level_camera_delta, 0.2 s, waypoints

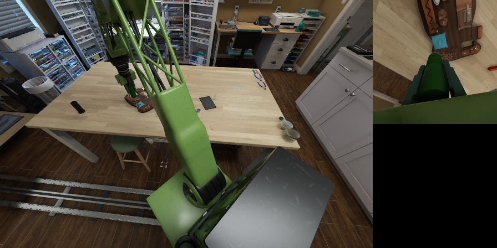R -378 540 723, -1 100 2, 67 -1 74, 37. Base. Camera 710, 0 78 63, 100 0 0

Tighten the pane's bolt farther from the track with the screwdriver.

R500505500500500500492 B500500500
